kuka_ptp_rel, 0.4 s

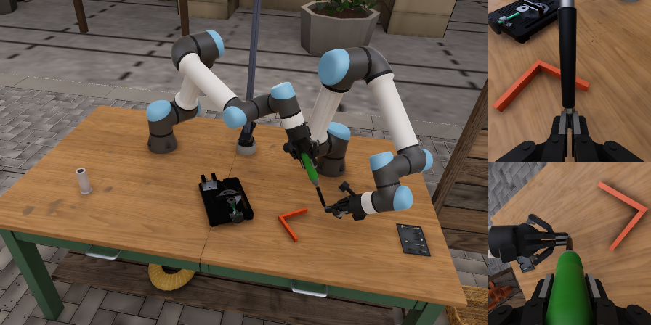R joints 52 28 78 136 84 -101, 414 294 271, 22 45 -87, -37 -78 -50, 33. L joints -33 16 113 82 66 21, 467 404 106, -33 -70 -63, -90 43 -1, 4. Camera 1505 226 1048, -79 -12 -60, -18 98 3

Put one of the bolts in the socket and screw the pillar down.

R: GRIP(23.6)
L: PTP_REL {A1 0.38, A2 -1.15, A3 0.10, A4 -0.93, A5 -0.27, A6 0.29}
L: GRIP(0.2)
